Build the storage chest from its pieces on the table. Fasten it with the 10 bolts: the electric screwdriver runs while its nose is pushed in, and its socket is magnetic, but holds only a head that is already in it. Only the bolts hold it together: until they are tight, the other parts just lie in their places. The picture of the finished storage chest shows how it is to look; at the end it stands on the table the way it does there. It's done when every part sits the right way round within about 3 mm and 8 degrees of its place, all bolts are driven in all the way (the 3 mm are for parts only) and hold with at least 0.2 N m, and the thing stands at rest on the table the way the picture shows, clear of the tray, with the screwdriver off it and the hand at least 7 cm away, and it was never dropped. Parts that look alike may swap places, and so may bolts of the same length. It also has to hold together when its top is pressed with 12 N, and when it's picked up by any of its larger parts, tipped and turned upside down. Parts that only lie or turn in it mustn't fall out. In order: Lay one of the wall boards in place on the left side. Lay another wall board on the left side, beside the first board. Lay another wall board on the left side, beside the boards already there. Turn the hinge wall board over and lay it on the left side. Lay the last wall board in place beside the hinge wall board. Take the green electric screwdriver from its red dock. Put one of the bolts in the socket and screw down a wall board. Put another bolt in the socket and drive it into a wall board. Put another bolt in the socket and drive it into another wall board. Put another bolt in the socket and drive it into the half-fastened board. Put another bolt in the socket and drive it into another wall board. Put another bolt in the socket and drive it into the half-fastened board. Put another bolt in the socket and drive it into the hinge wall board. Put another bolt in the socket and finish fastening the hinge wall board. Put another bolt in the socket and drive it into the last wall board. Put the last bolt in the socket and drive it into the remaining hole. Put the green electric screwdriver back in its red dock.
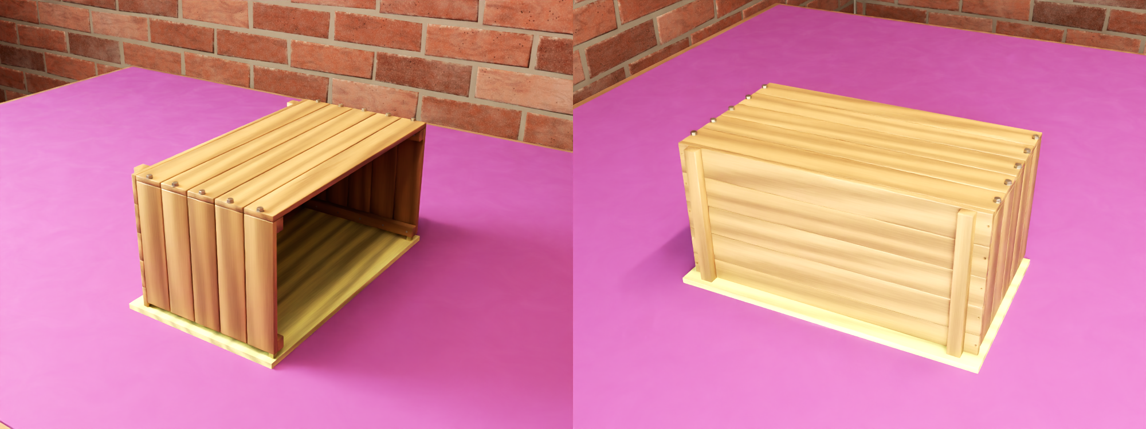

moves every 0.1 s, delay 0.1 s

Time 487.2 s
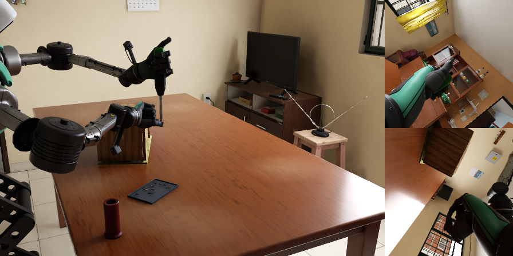C518 R474594559587526541457502590000t518540606i519553608m507545562r490543556l478542551e431568434 L472538545507472404403519487000t566405579i521456589m506466579r489465578l471452578e372548625

hold
hold
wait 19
L498499499501501500500
L498498499501503500500
L498498499501504500500
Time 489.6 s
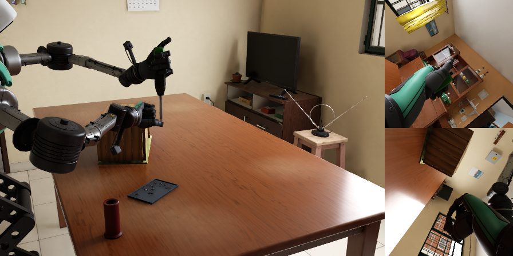C518 R474594559587526541457502590000t518540606i519553608m507545562r490543556l478542551e431568434 L472538545507472404403519487000t566405579i521456589m506466579r489465578l471452578e372548625

hold
hold
hold
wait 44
L499499499501499499500
L499500499501498499500
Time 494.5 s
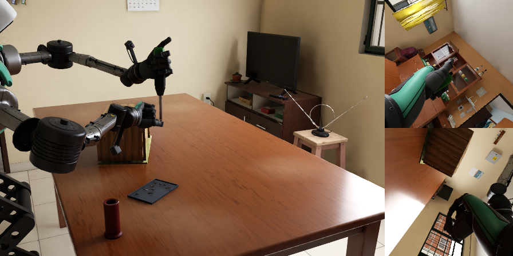C518 R474594559587526541457502590000t518540606i519553608m507545562r490543556l478542551e431568434 L472538545504472404402519491000t566405579i521456589m506466579r489465578l471452578e372546625

L500500499501497500500
L501500500501496500500
L502499500500494500500
L502499499500494500500
L500499498
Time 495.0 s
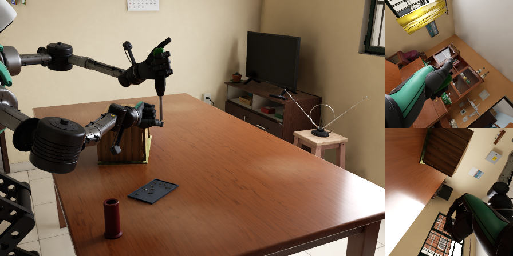C518 R474594559587526541457502590000t518540606i519553608m507545562r490543556l478542551e431568434 L472539545510472404403519485000t566405579i521456589m506466579r489465578l471452578e371549626

L498499498501501500500
L497499499501506500500
L497498500501510500500
L498498501501510500500
L499499501501508500500
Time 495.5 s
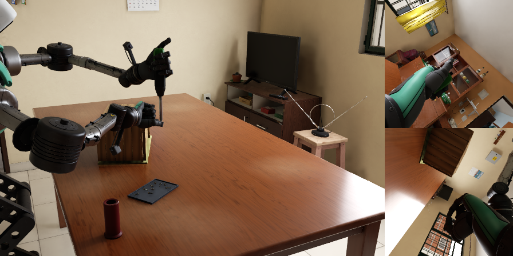C518 R474594559587526541457503590000t518540606i519553608m507545562r490543556l478542551e431568434 L472539545505472404402519489000t566405579i521456589m506466579r489465578l471452578e372548625

hold
L499500499501499500500
L499499499501495499500
L499499498501494499500
L499499498500495500500
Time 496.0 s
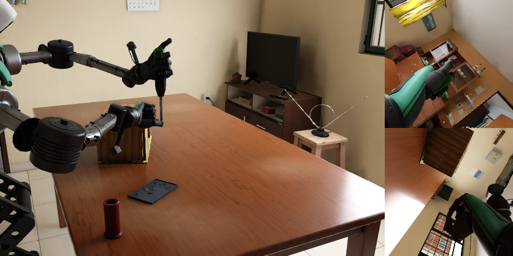C518 R474594559587526541457502590000t518540606i519553608m507545562r490543556l478542551e431568434 L472539545501472404402519493000t566405579i521456589m506466579r489465578l471452578e373546624

L499499500
R500500500 L500499501
L500496501
R499499500
L499496500
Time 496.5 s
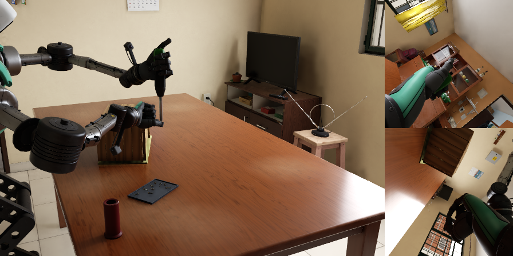C518 R474594559587526541457502590000t518540606i519553608m507545562r490543556l478542551e431568435 L472539545506472404402519489000t566405579i521456589m506466579r489465578l471452578e372548625

hold
hold
R500499500
hold
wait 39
L499501500501503500500
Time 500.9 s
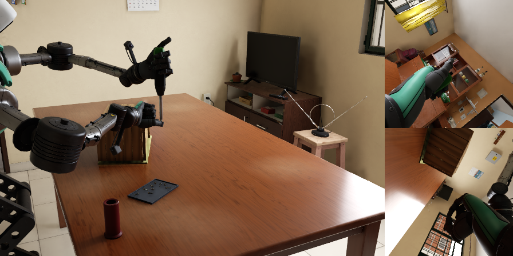C518 R474594559587526541457502590000t518540606i519553608m507545562r490543556l478542551e431568435 L472538545506472404403519489000t566405579i521456589m506466579r489465578l471452578e372548625

L498503501501506500500
L499502501501503500500
L502500500501496500500e498502502
L502499499501491500500
L501499499501489499500
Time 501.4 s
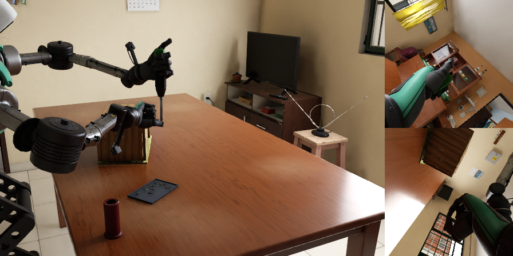C518 R474594559587526541457502590000t518540606i519553608m507545562r490543556l478542551e431568435 L472539545505472404402519489000t566405578i521456589m506466579r489465578l471452578e373547625

L498499499500495499500
L496499498500504500500
L495499498501509500500
L495499499501511500500
L496499500501511500500
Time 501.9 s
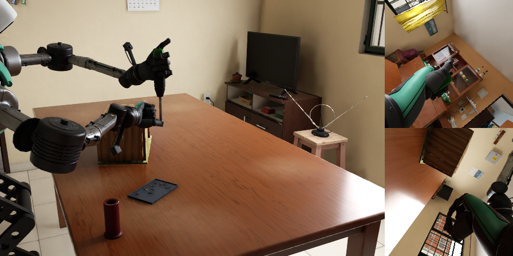C518 R474594559587526541457502590000t518540606i519553608m507545562r490543556l478542551e431568435 L471539545504473404402520490000t566405578i521456589m506466579r489465578l471452578e372549625

L498498501500511500500r500500496
L498499501500511500500
L498499502501511500500l500501499
L499500501501505500500
L500499500501496500500m499499495
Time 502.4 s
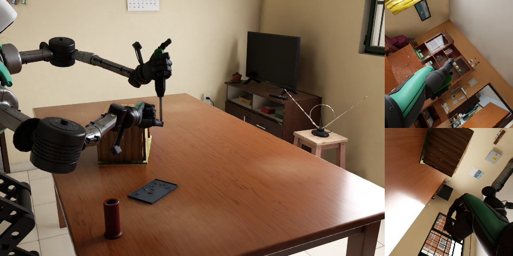C518 R474594559587526541457502590000t518540606i519553608m507545562r490543556l478542551e431568435 L470540545486472405402519509000t566405578i521456589m506466579r489465577l471452578e376544622

L500500498501490500500e493504507
L501499498500489499500
L501499498500492500500
L501501500
hold
